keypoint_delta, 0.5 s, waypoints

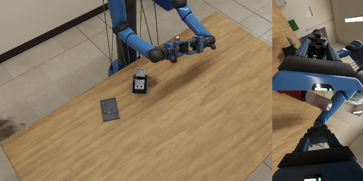R 259 1129 1117, 73 34 59, -10 -80 59, 59. L 296 1118 1108, -72 -34 -60, -9 -81 58, 58. Base. Camera 1359, -1 81 58, 100 1 0

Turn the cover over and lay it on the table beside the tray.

R500501500499492508501507495 L504501502498490509502514491 B500500500
